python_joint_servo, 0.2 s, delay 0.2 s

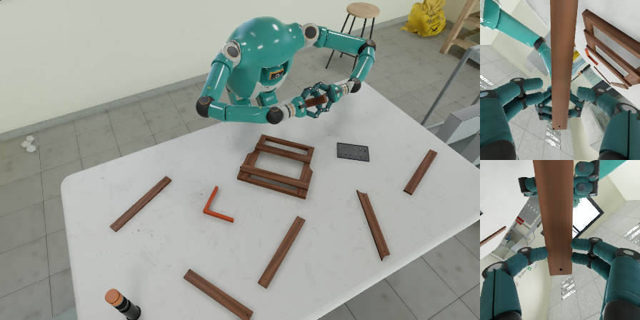R joints 86 66 -52 102 -16 37 53, 524 4 246, 0 100 -2, -70 1 71, 30, tips 0 -25 129, 12 22 130, -12 22 130. L joints 75 75 -55 115 -4 33 33, 458 31 184, 0 -100 -2, 72 2 -69, 46, tips 0 32 130, 12 -31 130, -12 -31 130. Torso joints 357. Base. Camera 1285 -761 1065, -58 28 -77, 45 89 -1
right.servo_j([1.500, 1.149, -0.912, 1.783, -0.275, 0.640, 0.930])
right.gripper.move(0.030)
right.move_thumb(0.000, -0.025, 0.129)
right.move_index(0.012, 0.022, 0.130)
right.move_middle(-0.012, 0.022, 0.130)
left.servo_j([1.304, 1.314, -0.961, 2.012, -0.069, 0.574, 0.574])
left.gripper.move(0.046)
left.move_thumb(0.000, 0.032, 0.130)
left.move_index(0.012, -0.031, 0.130)
left.move_middle(-0.012, -0.031, 0.130)
torso.move(0.357)
base.move(0.000, 0.000, 0.000)

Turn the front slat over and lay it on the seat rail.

right.servo_j([1.784, 1.236, -1.180, 1.748, -0.483, 0.728, 1.203])
right.gripper.move(0.015)
right.move_thumb(0.000, -0.010, 0.121)
right.move_index(0.012, 0.010, 0.125)
right.move_middle(-0.012, 0.010, 0.125)
left.servo_j([1.392, 1.528, -0.998, 2.013, -0.295, 0.731, 0.543])
